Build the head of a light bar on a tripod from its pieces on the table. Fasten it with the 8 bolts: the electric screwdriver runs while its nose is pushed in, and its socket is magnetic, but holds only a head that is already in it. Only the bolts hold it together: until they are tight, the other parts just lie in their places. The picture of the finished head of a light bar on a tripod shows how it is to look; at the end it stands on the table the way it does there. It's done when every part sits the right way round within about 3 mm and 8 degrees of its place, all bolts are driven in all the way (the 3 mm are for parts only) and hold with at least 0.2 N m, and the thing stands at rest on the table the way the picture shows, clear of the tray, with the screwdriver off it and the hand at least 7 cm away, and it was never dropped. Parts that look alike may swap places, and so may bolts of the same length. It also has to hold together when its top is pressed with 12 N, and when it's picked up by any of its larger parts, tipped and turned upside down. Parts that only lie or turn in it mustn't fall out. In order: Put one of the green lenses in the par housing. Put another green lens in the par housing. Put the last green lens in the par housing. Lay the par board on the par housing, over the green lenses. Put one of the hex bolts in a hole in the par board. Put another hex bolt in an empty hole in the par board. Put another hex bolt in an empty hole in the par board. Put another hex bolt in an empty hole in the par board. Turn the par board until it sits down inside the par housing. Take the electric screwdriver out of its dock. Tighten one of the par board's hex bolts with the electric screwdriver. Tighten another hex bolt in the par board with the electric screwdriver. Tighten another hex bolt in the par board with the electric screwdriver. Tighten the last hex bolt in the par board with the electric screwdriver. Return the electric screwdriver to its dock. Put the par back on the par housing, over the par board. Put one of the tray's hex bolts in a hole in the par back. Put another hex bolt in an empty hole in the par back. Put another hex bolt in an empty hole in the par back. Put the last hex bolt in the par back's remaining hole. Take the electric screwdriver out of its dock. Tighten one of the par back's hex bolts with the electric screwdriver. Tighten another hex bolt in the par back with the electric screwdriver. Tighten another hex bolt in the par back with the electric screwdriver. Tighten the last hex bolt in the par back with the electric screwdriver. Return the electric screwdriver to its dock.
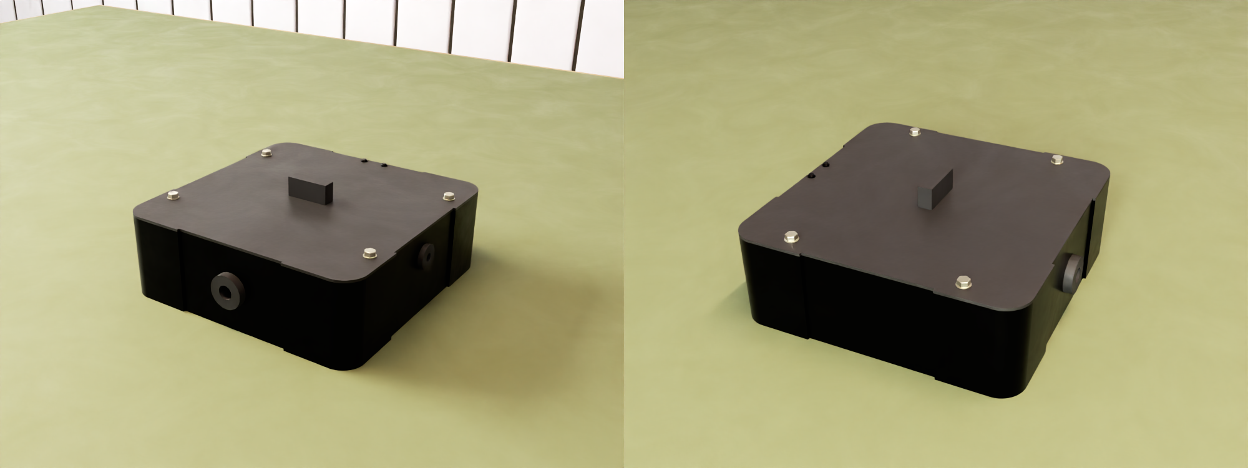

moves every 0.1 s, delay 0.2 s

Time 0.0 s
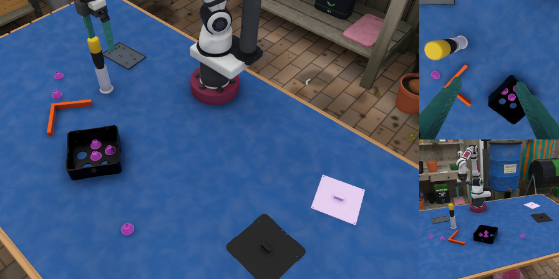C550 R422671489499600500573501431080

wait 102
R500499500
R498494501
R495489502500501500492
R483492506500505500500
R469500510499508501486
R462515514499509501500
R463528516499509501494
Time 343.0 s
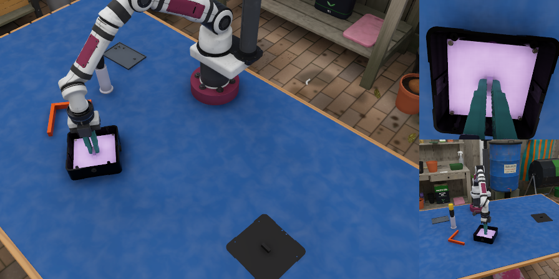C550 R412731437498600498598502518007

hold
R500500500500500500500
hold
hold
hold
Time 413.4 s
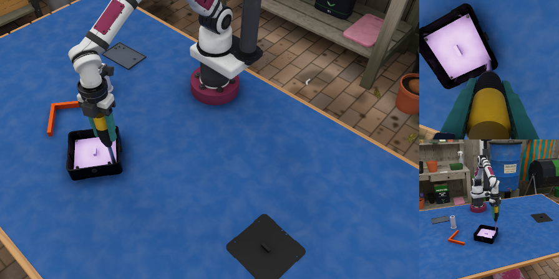C550 R430700426497600495593501464036

R498501500
R498501499
hold
R501501500
hold
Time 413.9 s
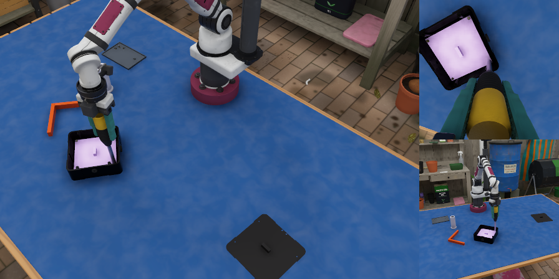C550 R429700426498600496593501464036

hold
hold
hold
hold
hold
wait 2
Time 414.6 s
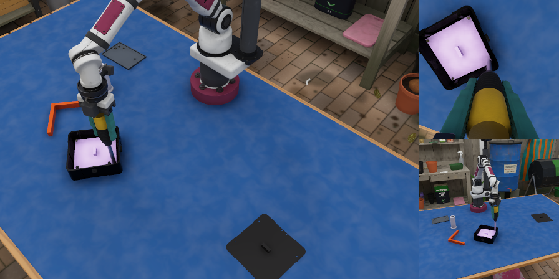C550 R429700426497600496593501464036

hold
hold
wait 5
R501502499
R501503498
R501504498
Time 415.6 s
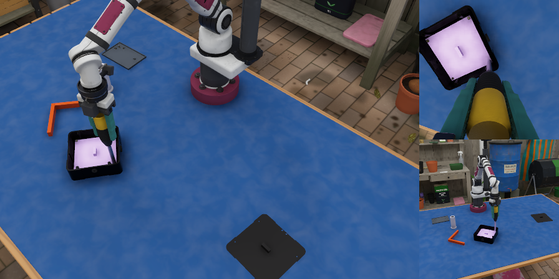C550 R429700426497600496593501464036

hold
R500503500
R500503501
R500503501
R500503500
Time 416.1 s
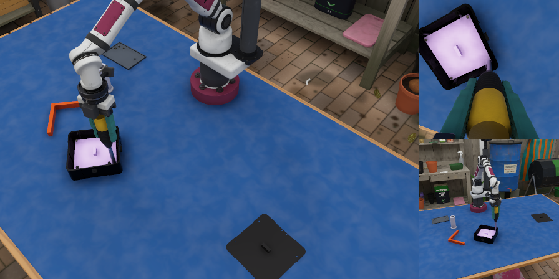C550 R430701425497600496593501464036

R500504500
hold
hold
R500503500
R500504500
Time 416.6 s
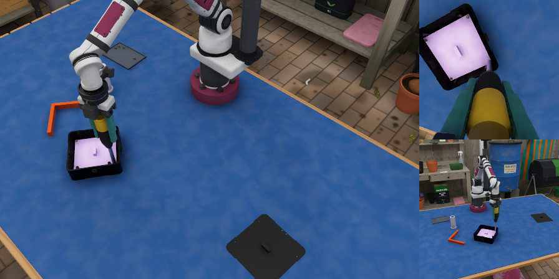C550 R430701425497600496593501464036

hold
hold
hold
R500504500
hold
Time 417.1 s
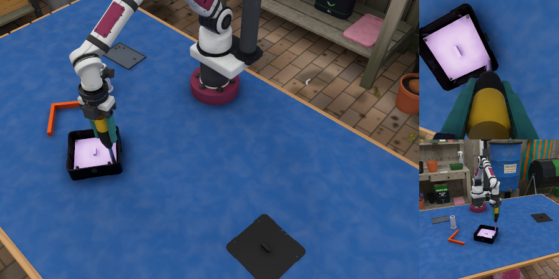C550 R430702425497600496593501464036

hold
hold
hold
R500504500
hold
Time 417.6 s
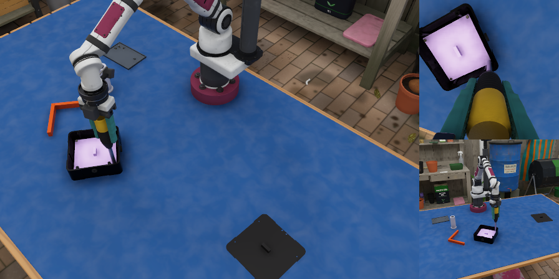C550 R430702425497600496593501464036

hold
hold
hold
hold
hold
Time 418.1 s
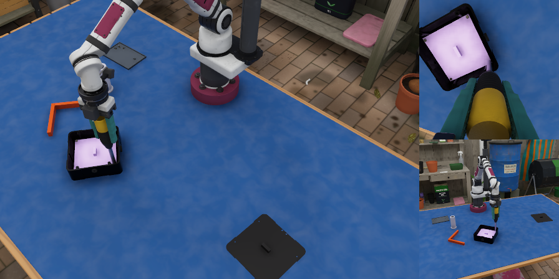C550 R430702425497600496593501464036

R500504501
hold
R500504500
hold
hold
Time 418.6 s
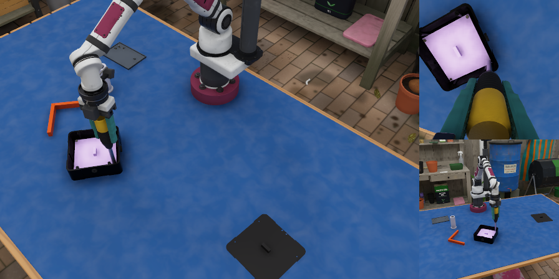C550 R430702426497600496593501464036

hold
hold
hold
R500504500
hold
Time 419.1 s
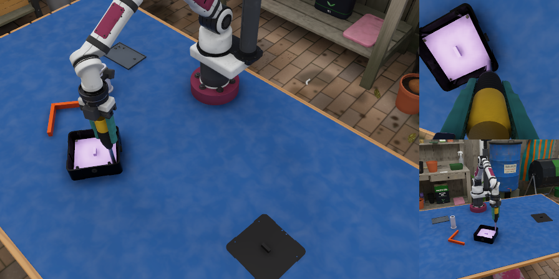C550 R430702425497600496593501464036

hold
R500504500
hold
hold
hold
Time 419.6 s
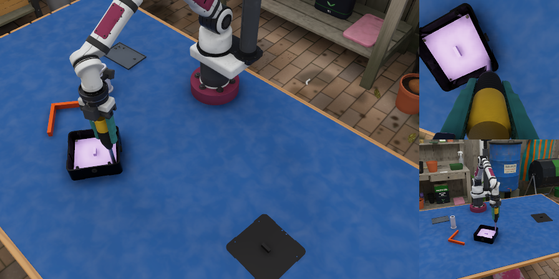C550 R430703425497600496593501464036

hold
hold
hold
hold
hold
hold
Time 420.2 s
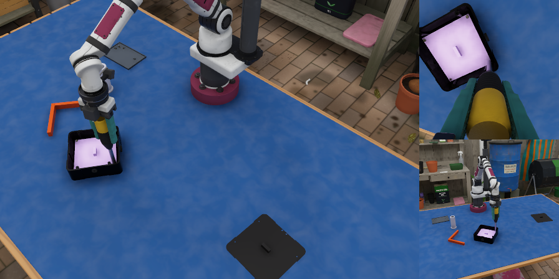C550 R430703425497600496593501464036

hold
hold
hold
hold
hold
hold
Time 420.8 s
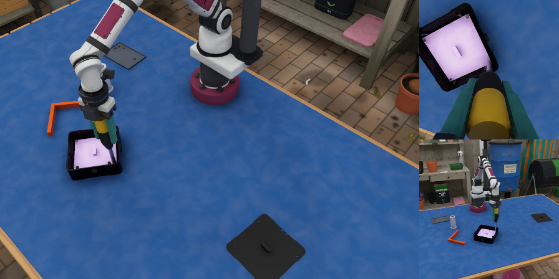C550 R430703425497600496593501464036

hold
hold
hold
hold
hold
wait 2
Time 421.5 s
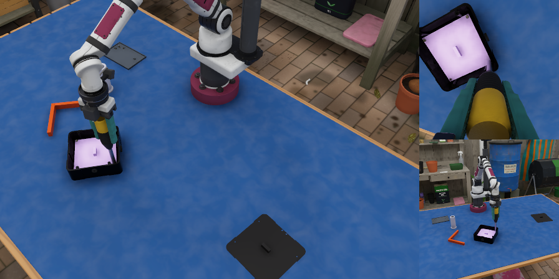C550 R430703425497600496593501464036

hold
hold
hold
R500503501
R500502501
R500500501500497500500
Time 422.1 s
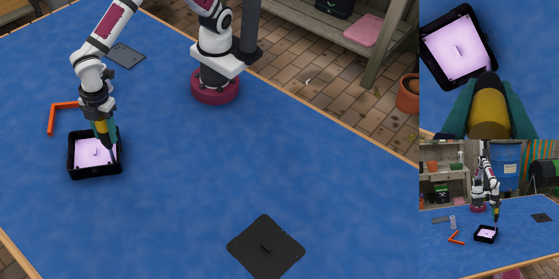C550 R430703425497600496593501464036

R500498500500495500500
R500498500500496500500
R499498499500498500500
R500498499
R502498499
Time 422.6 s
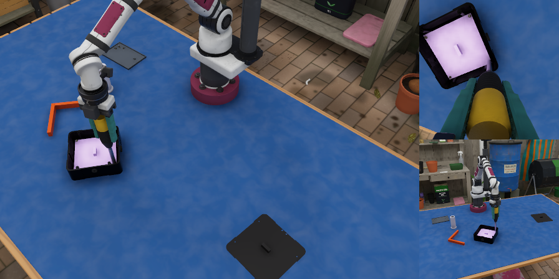C550 R430702426497600496595501469036

R502497500
R501497501
R500497501
R499497500
R498498499
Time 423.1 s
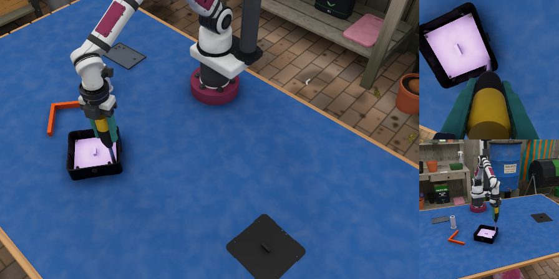C550 R430701426497600496595502469036

R499499499
R501499499
R502499499
R501498500
R500498501
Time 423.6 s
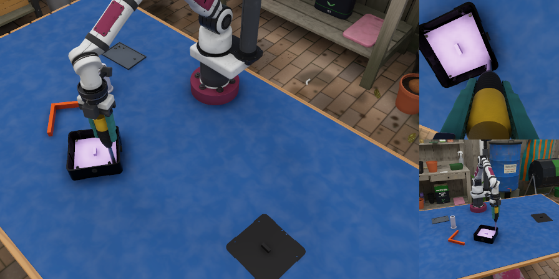C550 R430701425498600496595501469036

hold
hold
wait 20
R500498500
R500492500
R499484501
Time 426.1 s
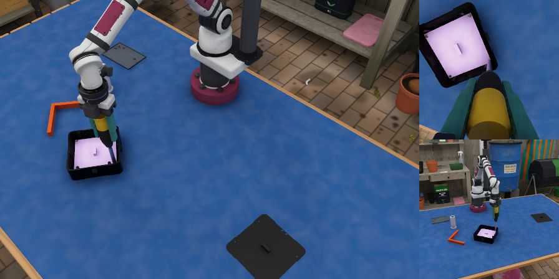C550 R430701425498600496595501469036

R494477503500504500500
R488475506500508500500
R480482511500513500500
R473491515500517500500
R470497517500520500500
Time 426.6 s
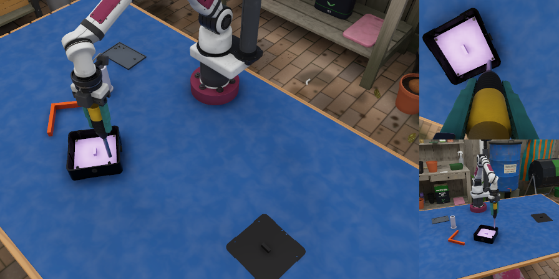C550 R427692427497600496593501462036

R471498518501520500500
R472499520501519500500
R471499521500519501500
R471499521500519501500
R472497520500519501500
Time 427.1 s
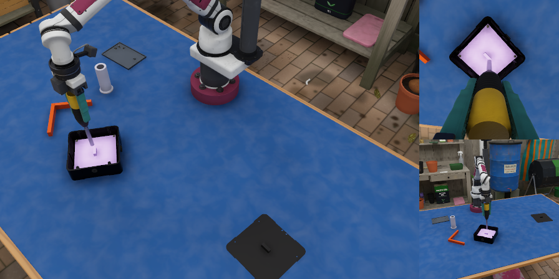C550 R412690437497600497575500434036

R475498520500517500500
R479499518500515500500
R483499515500512501500
R487499511500510501500
R493499506
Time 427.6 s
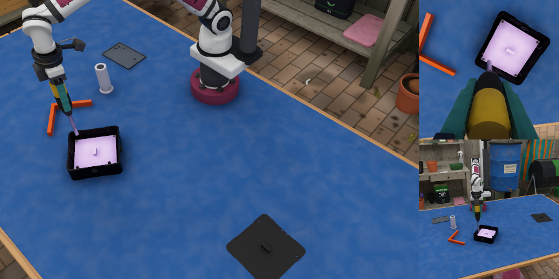C550 R400690446496600498551500414036

hold
hold
hold
hold
hold
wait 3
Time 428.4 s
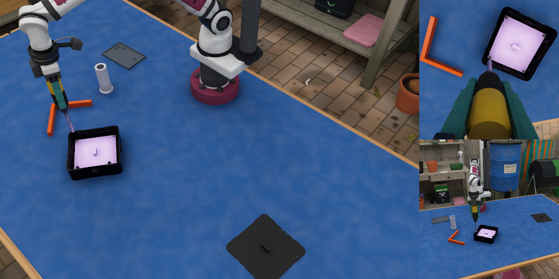C550 R397690449495600498546501411036

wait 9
R500500500
R500504500
R501509500
R501514500
R501516500501500500500
R500514500
R500510500
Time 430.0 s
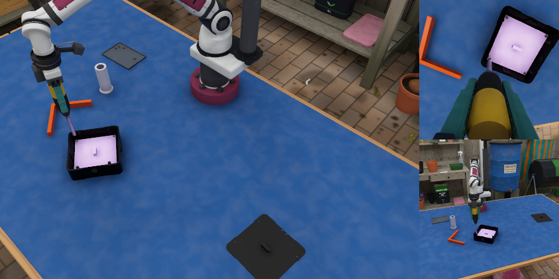C550 R398695448495600498546501411036

R500504500
hold
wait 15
R500500500
R500502499
R500504499
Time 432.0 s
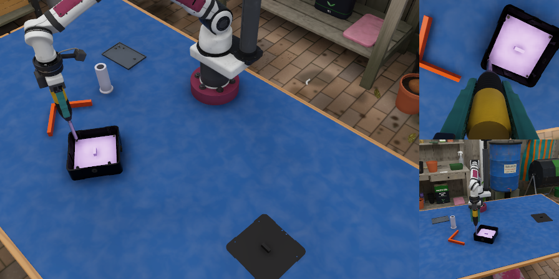C550 R398699448495600499546501411036

R500504499
R501503500
R501503500
R500503501
hold
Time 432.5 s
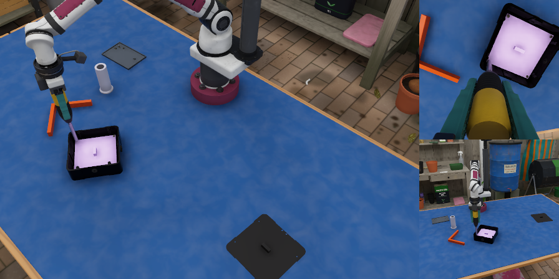C550 R398700448495600499546501411036

R500503500
R500504500
hold
R500504501
R500504501
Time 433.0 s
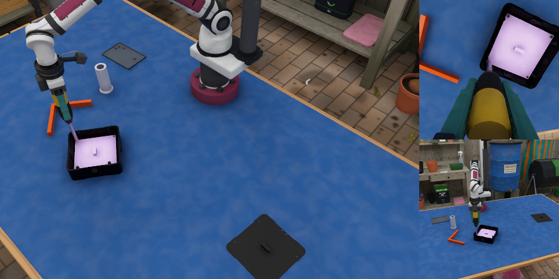C550 R398701448495600499546501411036

R499505501
hold
hold
R500504501500500500500
hold
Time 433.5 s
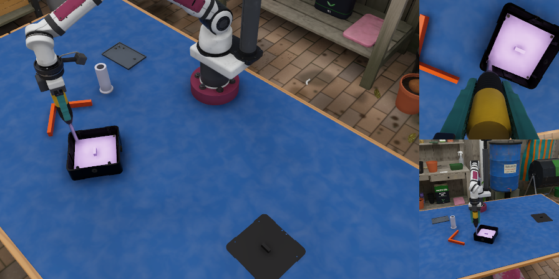C550 R398701448496600499546501411036

R500505501
hold
hold
hold
hold
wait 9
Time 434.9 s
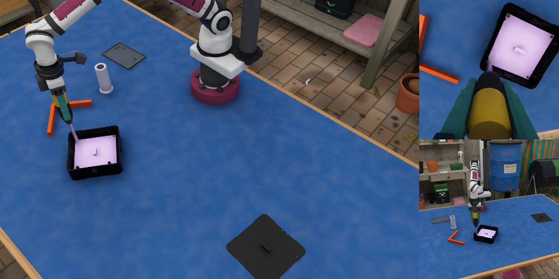C550 R398701448496600498546500411036

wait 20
R500503501
R500501501
R500499501
R500499501
R499500501
hold
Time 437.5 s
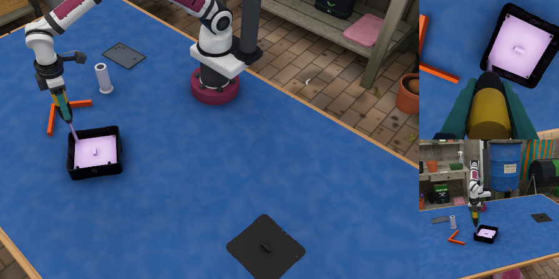C550 R398701448496600498546500411036

R500501501
R501501501
R501501502
R500501503
hold
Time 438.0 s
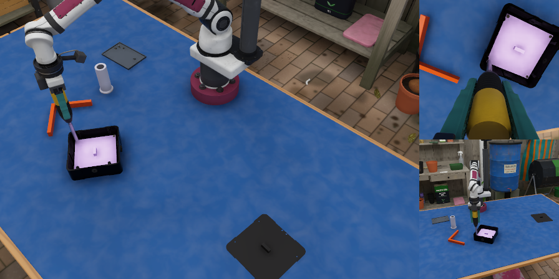C550 R398700448496600498546500411036

R499500501
R499500500
R499500499
R500500500
hold
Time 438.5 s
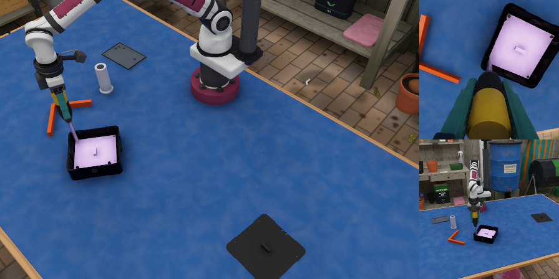C550 R397701449496600498546500411036

hold
R500500501
hold
hold
hold
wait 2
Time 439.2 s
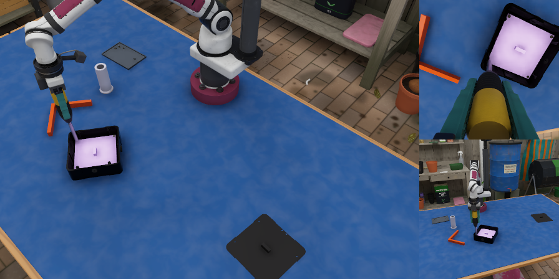C550 R397701449496600498546500411036

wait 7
R500501501
R500503501
R500504501
R500504501
R500504501
hold
R500504501
hold
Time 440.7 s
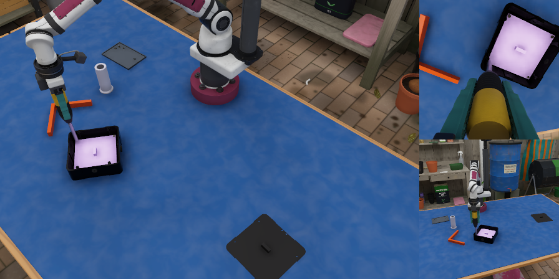C550 R397701449496600497546499411036

hold
R500504500
hold
hold
R500504501
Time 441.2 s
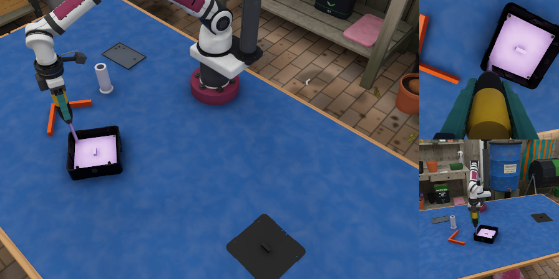C550 R397702449496600498546500411036

hold
hold
R500504501
hold
R500505501
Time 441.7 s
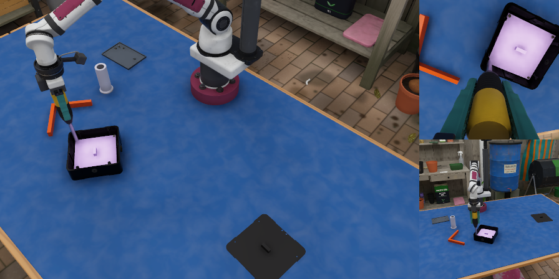C550 R397702449496600498546500411036

hold
hold
hold
hold
hold
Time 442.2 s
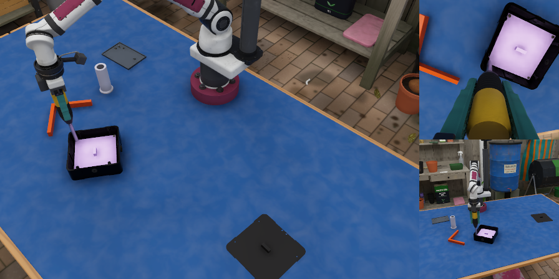C550 R397702449496600498546500411036

hold
hold
hold
hold
hold
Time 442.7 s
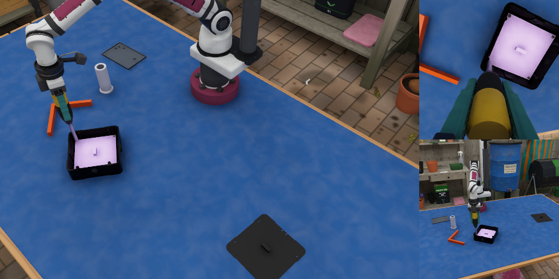C550 R397702449496600498546500411036

hold
hold
R500504501
hold
hold
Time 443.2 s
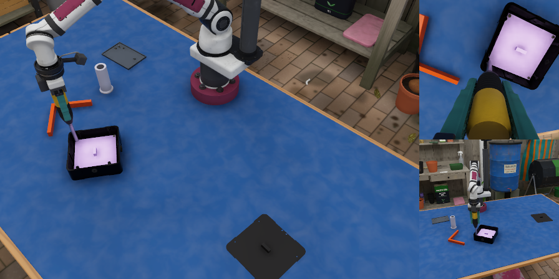C550 R397702449496600498546500411036

hold
R500504501
hold
hold
hold
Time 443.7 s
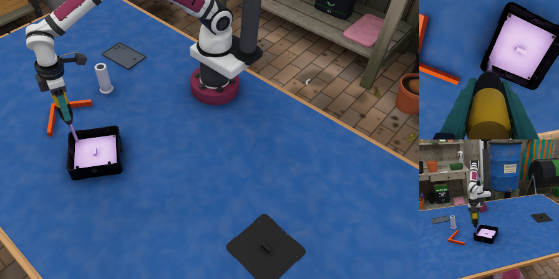C550 R397703449496600497546500411036

R500504501
hold
hold
hold
hold
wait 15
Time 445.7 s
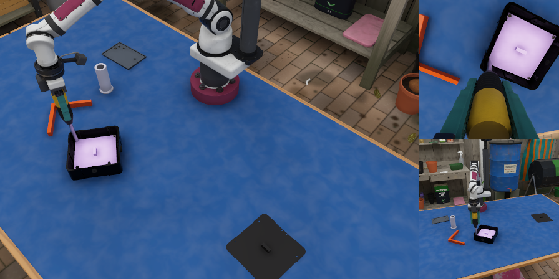C550 R397703449496600498546500411036

hold
hold
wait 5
R501502501
R501500501501499500500
R500498501502496500500
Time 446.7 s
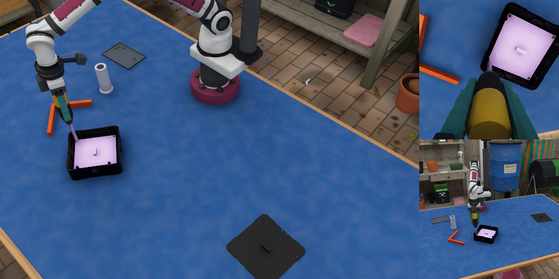C550 R397703449496600498546500411036

R500498501502495500500
R499498500
R500498500
R501498499
R501497500
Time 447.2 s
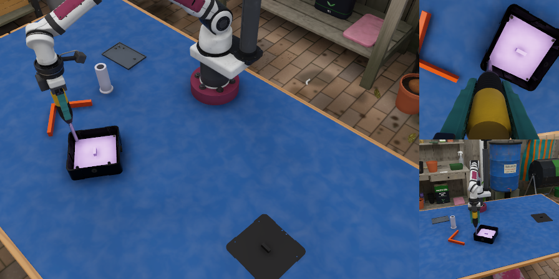C550 R397702449496600498550500413036

R501497502
R500497502
R499497502
R498498501
R498499499
